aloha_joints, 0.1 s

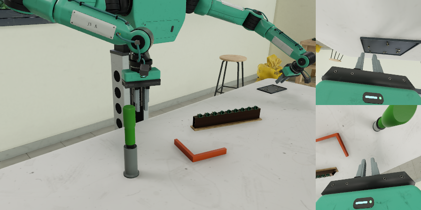R joints 101 69 -120 112 86 -71 -117, 505 -398 171, 0 0 -100, -36 -93 0, 15. L joints 59 61 -86 62 77 -103 -15, 448 645 45, -65 19 -73, -30 -96 1, 24. Torso joints 682. Base. Camera 1161 -896 500, -70 61 -36, 65 76 0
[1.028, 1.064, -1.506, 1.082, 1.337, -1.805, -0.258, 0.22, 1.767, 1.205, -2.086, 1.948, 1.508, -1.236, -2.036, 0.14, 0.682, 0.000, 0.000, 0.000]

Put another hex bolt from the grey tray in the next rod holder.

[1.037, 1.051, -1.547, 1.058, 1.348, -1.775, -0.269, 0.22, 1.768, 1.206, -2.086, 1.949, 1.508, -1.237, -2.037, 0.14, 0.682, 0.000, 0.000, 0.000]
